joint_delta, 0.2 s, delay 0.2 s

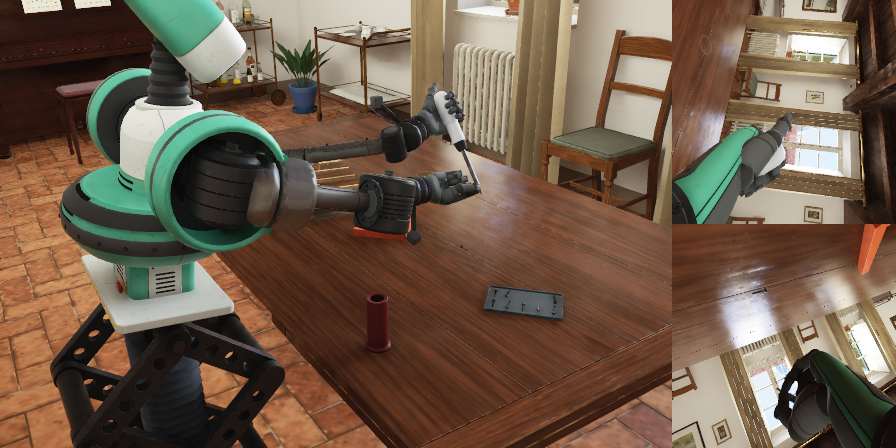R joints 79 3 -99 58 -14 -61 -15, 728 -2 158, 81 -55 22, 58 65 -49, 0, tips 19 41 105, 19 53 107, 7 45 62, -10 43 56, -22 42 51. L joints 63 19 -55 75 131 51 42, 753 107 356, 74 -33 59, -61 -69 38, 0, tips 67 -95 79, 21 -37 80, 5 -30 69, -11 -29 66, -27 -36 71. Torso joints 230. Base. Camera -230 -1033 706, 44 79 -41, 86 -50 -4

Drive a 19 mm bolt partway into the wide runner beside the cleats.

R500496502495501501498500t501513492i503486490m500500501r500499500l500500500 L499500500501500502499500t497499502i501499494m500498494r500499495l500499497 B500500500
